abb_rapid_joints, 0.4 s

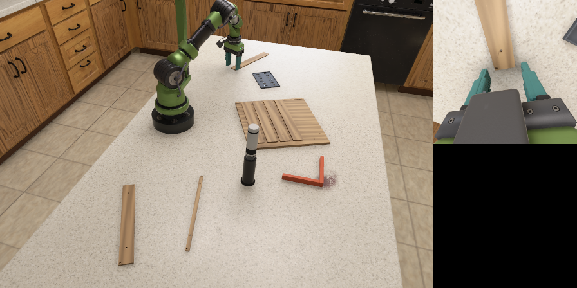R joints -56 53 35 77 -52 70 16, 116 505 26, 0 0 -100, 88 -48 0, 56. Camera 465 -930 772, -22 72 -66, 95 30 1
MoveAbsJ [-56.0,53.4,35.1,77.4,-51.7,69.8,16.0], vmax, fine, tool0;
g_MoveTo 56.3;

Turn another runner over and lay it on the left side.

MoveAbsJ [-56.2,54.6,34.7,77.7,-51.8,68.2,16.9], vmax, fine, tool0;
